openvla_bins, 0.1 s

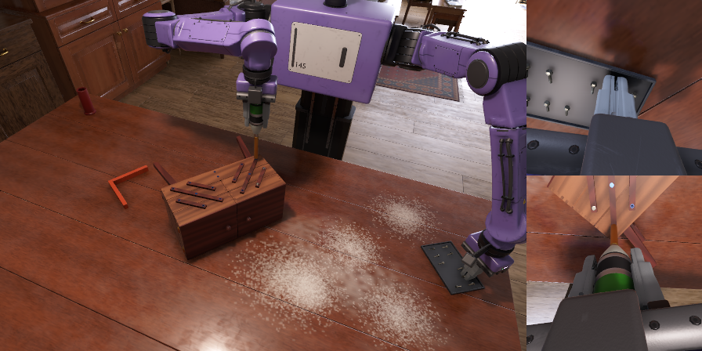R -18 -144 870, -3 72 69, -99 -10 7, 37. L 543 258 868, 0 72 69, 31 66 -68, 2. Base. Camera 785, 3 -72 -69

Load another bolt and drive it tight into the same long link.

128 129 129 128 128 128 73 128 128 128 128 128 128 0 128 128 128
